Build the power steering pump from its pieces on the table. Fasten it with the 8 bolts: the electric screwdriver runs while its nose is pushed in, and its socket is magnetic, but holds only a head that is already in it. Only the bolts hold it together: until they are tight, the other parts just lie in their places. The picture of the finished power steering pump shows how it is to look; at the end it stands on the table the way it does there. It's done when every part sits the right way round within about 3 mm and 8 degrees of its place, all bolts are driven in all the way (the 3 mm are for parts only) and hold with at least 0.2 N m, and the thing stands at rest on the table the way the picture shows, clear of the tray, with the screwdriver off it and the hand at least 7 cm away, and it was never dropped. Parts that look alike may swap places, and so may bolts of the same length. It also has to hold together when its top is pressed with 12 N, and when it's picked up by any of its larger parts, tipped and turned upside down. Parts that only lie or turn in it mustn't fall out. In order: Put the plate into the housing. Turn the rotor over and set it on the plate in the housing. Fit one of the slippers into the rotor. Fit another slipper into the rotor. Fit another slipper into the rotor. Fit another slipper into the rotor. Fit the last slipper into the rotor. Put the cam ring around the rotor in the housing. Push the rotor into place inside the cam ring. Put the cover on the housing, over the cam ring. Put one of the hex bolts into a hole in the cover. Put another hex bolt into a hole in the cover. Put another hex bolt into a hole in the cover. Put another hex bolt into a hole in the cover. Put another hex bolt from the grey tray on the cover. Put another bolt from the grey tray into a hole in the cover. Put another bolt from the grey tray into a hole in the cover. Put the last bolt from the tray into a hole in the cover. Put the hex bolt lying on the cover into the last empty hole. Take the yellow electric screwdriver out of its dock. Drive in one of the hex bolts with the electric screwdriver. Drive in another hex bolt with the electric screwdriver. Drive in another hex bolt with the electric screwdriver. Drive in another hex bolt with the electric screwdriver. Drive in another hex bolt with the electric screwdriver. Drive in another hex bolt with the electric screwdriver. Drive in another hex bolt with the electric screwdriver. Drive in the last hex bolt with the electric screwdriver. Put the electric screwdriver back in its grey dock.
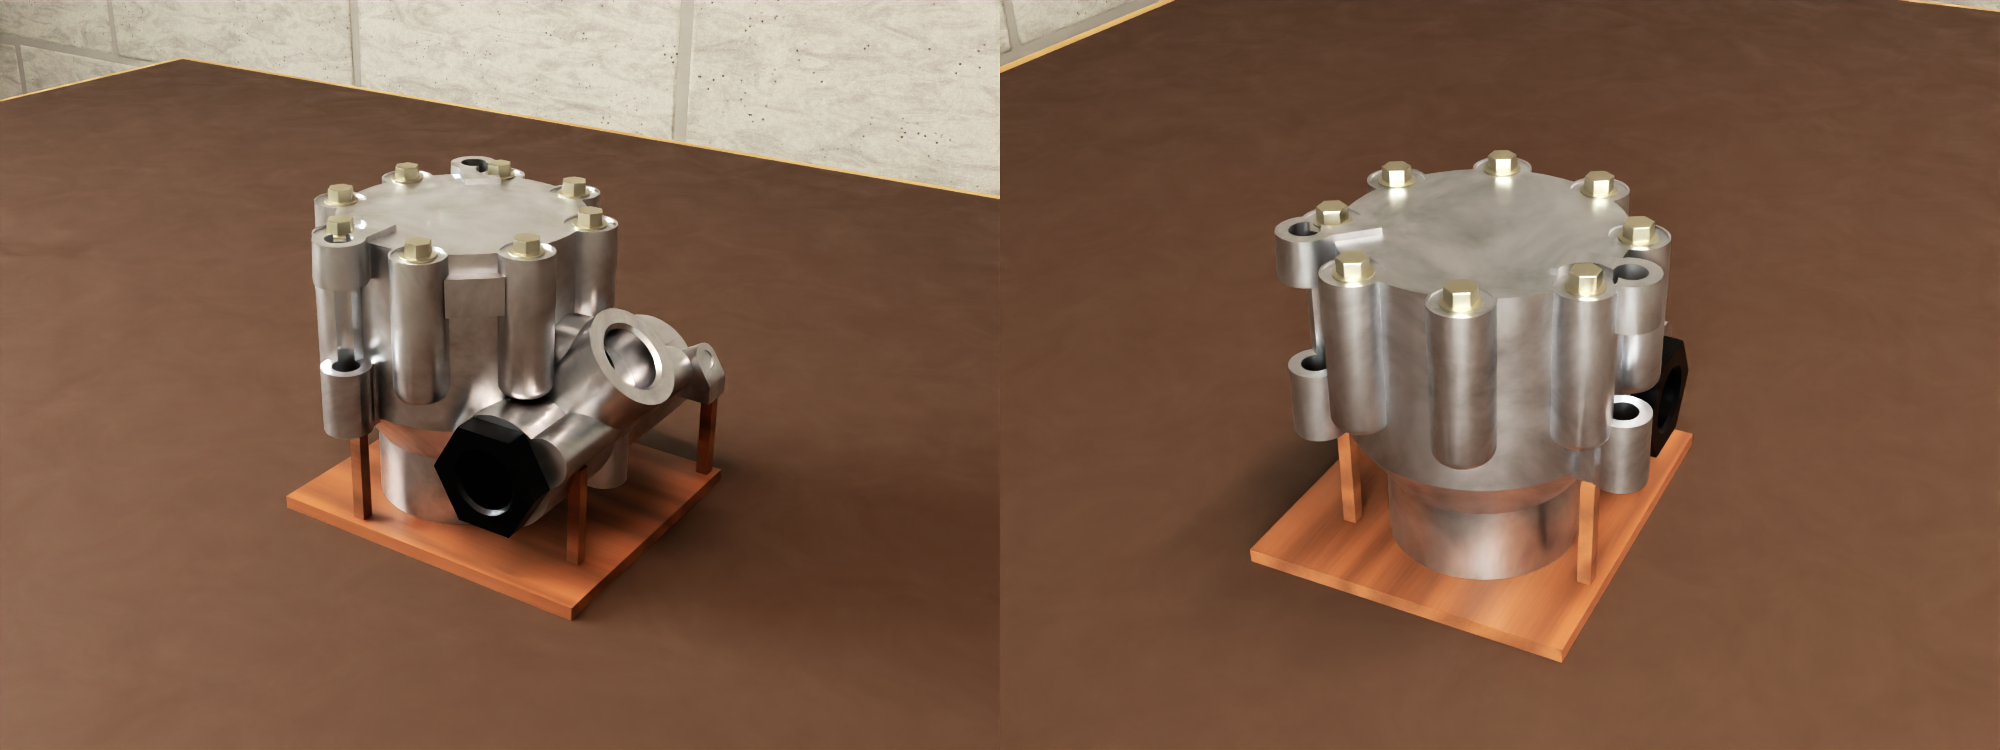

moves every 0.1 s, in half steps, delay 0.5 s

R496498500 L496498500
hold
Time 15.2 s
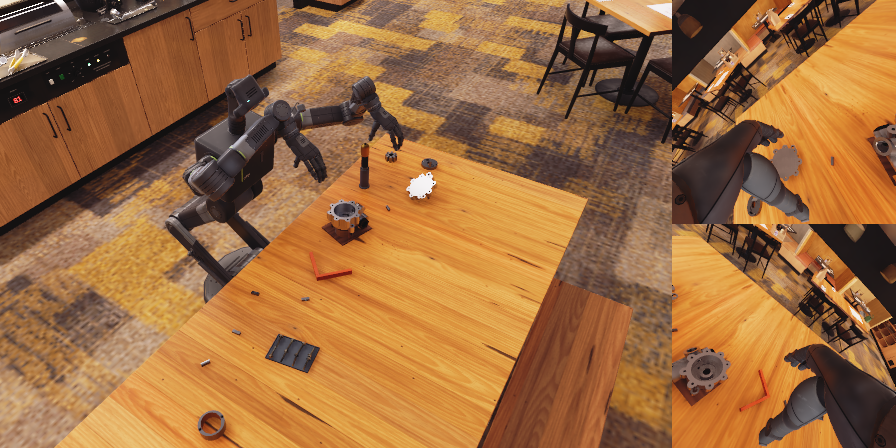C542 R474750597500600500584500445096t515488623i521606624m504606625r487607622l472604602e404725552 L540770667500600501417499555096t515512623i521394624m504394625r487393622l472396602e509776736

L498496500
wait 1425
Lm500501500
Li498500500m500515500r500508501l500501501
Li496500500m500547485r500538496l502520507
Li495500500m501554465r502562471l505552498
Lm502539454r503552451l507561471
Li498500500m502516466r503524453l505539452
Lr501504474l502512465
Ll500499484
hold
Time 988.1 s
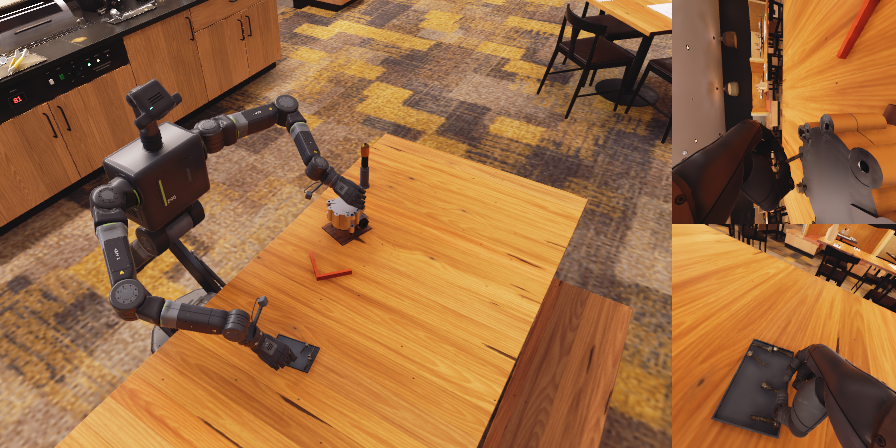C542 R453835472507594532588510453005t517533606i518561608m507544574r490540566l479539560e352770475 L519804614571565527457509590000t518463606i519447608m507455562r490457556l478458551e445748691

L488502493513500473500
L492502496509500480500
L494502498507500488500
L496504500
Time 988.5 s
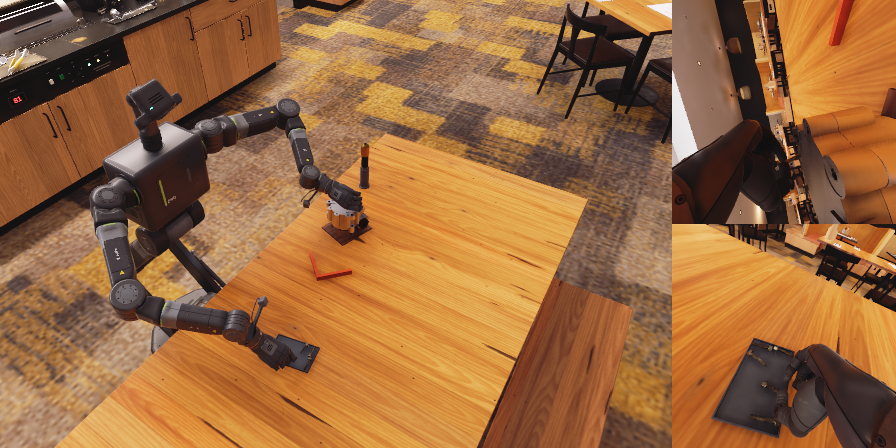C542 R453835472507594532588510453005t517533606i518561608m507544574r490540566l479539560e352770475 L517803614582546533459509591000t518463606i519447608m507455562r490457556l478458551e446751689

L496506502
L498506500
hold
L498500500
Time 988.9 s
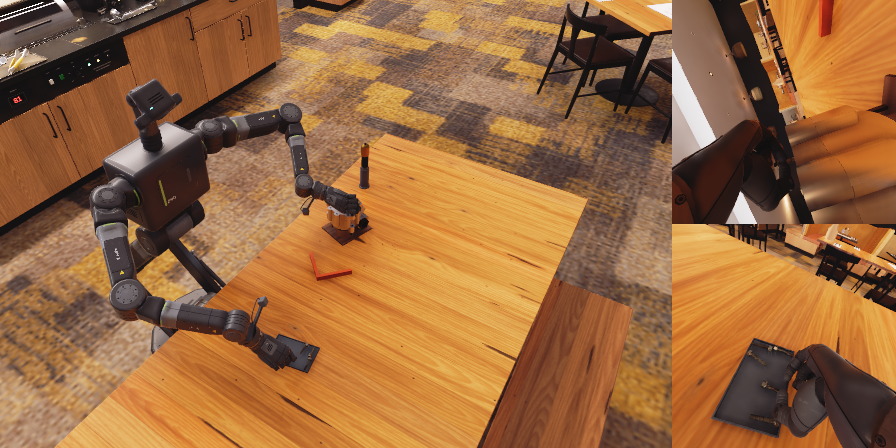C542 R453835472507594532588510453005t517533606i518561608m507544574r490540566l479539560e352770475 L516803613588531536460508591000t518463606i519447608m507455562r490457556l478458551e447754687

hold
hold
hold
hold
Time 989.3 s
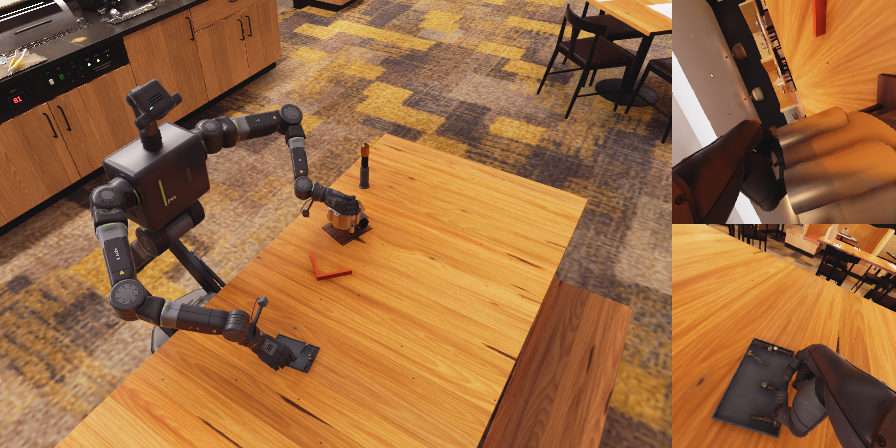C542 R453835472507594532588510453005t517533606i518561608m507544574r490540566l479539560e352770475 L516805613588531536460507591000t518463606i519447608m507455562r490457556l478458551e447754686

hold
hold
hold
hold
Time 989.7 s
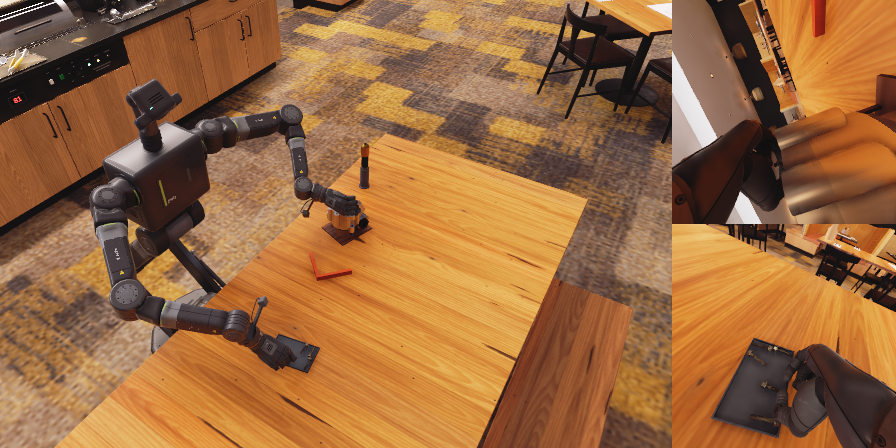C542 R453835472507594532588510453005t517533606i518561608m507544574r490540566l479539560e352770475 L516805613588531536460508591000t518463606i519447608m507455562r490457556l478458551e447754686

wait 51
Li501504498
hold
hold
hold
hold
hold
hold
hold
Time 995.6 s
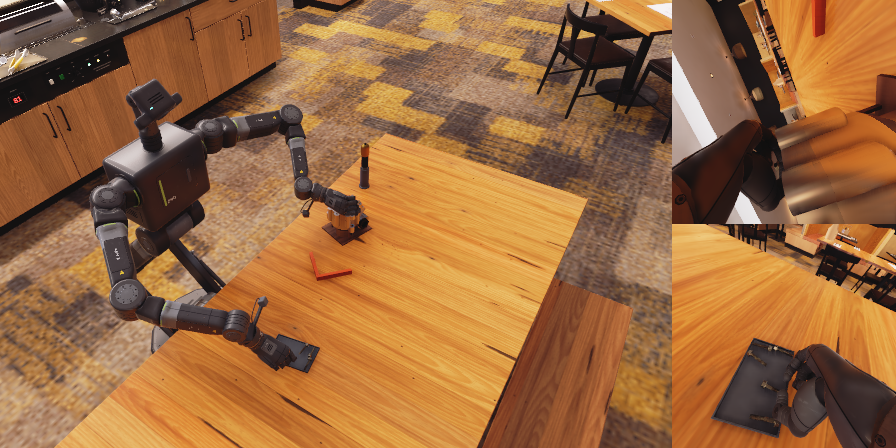C542 R453835472507594532588510453005t517533606i518561608m507544574r490540566l479539560e352770475 L516805613588531536460508591000t518463606i519447608m507455562r490457556l478458551e447754686

R498502500
R498514502
R498524502
R496528502502502500500
R496526500
R496520500
R498514500 Lt500495498
R498506500
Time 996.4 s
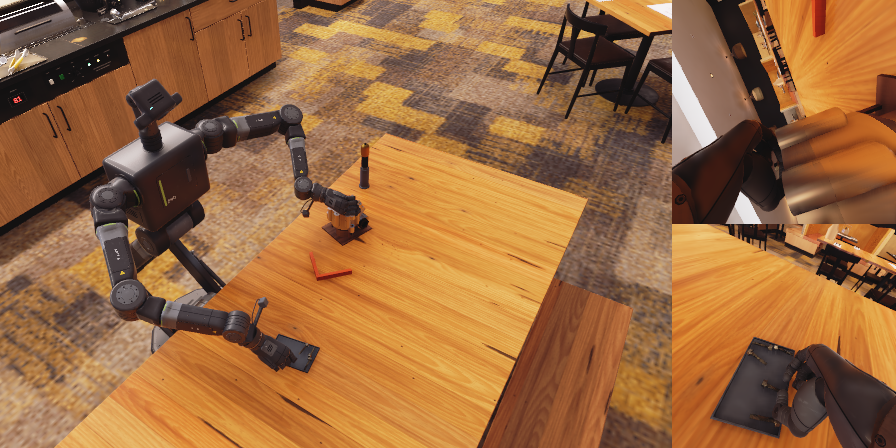C542 R453838473507594532588510453005t517533606i518561608m507544574r490540566l479539560e352771476 L516805613588531536460508591000t518463606i519447608m507455562r490457556l478458551e447754686

Rt500504500i500496500
R496504498t500505500
R496506498i500495500 Li500505497
Ri500496500 Li501505497
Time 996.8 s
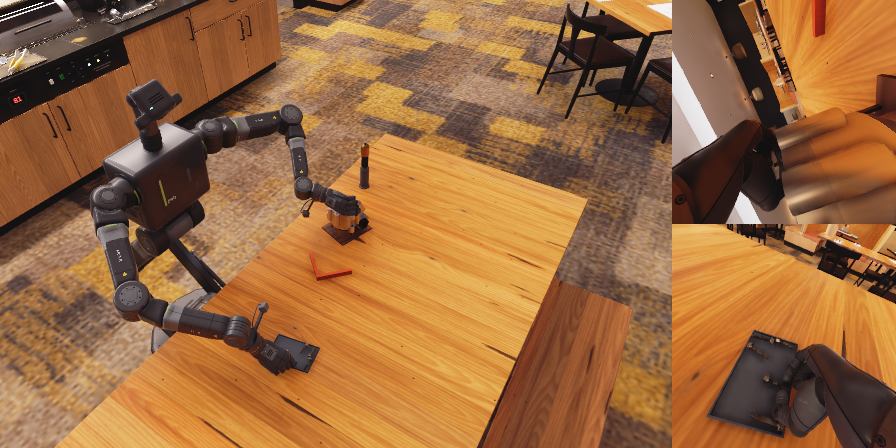C542 R453842473507594533587510452004t517533606i518561608m507544574r490540566l479539560e352774477 L516805613588531536460508591000t518462606i519447608m507455562r490457556l478458551e447754686

R494506500i500496501
Rt500501500i500499501
Rt500499499i500500499r500500499
Rt501501498i501498499m500500497r500500497l500500498
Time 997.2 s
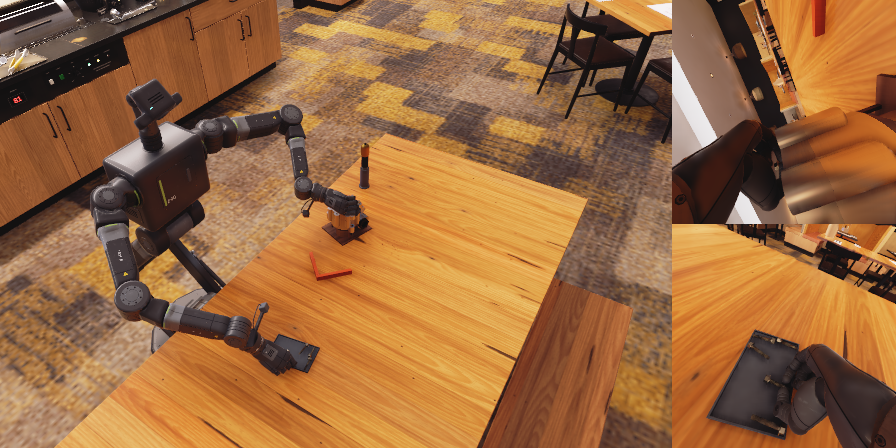C542 R453843473507594533587510452000t517537606i519557607m507544574r490540566l479539560e353774477 L516805613588531536460508591000t518462606i519447608m507455562r490457556l478458551e447754686

Rt501502498i500498499l500500497
Rt500504498i500497499m500500497r500500497
Rm500500497r500500497l501501497
Rt500503499m500500497r500500497
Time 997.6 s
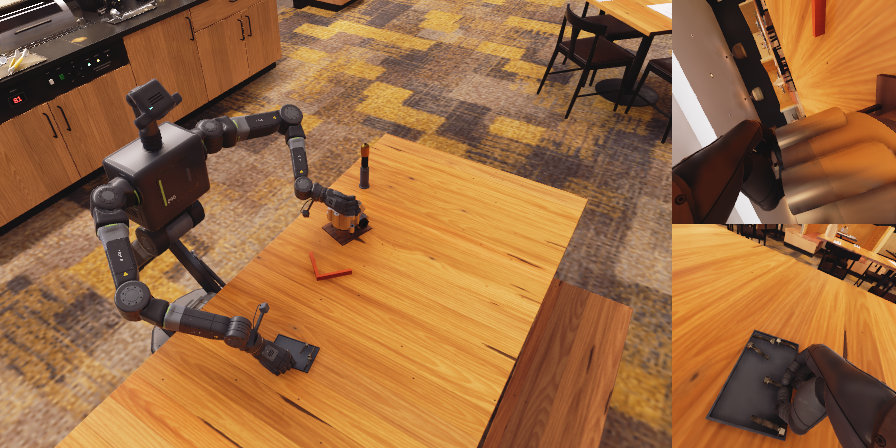C542 R453843473507594533587510452000t517537606i519554607m507544574r490540566l479539560e353774477 L516805613588531536460508591000t518462606i520447608m507455562r490457556l478458551e447754686

Rm500500497r500500497l501501498
Ri501497499m500500497r500500497l500500498
Rm500500497l500500498
Rm500500497r500501498l500500498
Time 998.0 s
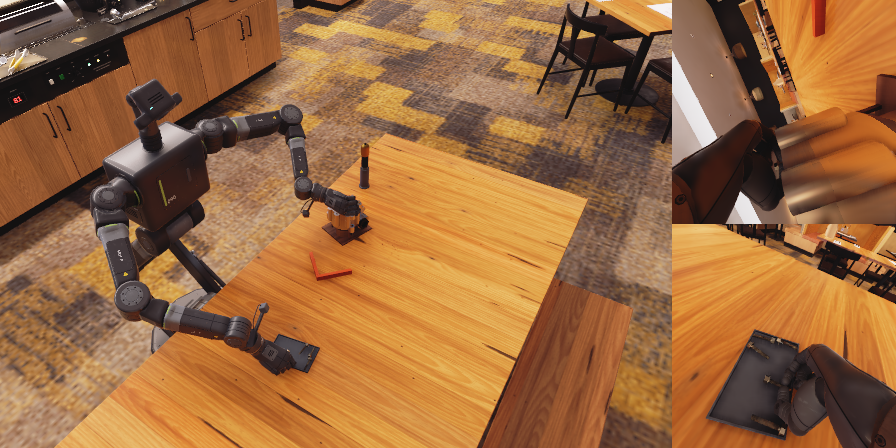C542 R453843473507594533587510452000t517538605i519554607m507544570r490540562l479539556e353774477 L516805613588531536460508591000t518462606i520447608m507455562r490457556l478458551e447754686

Ri500497499m500500497l500501498 Lt501496498
Rm500501498r499501498
Rm500501498r499501499
R496504500l500501499
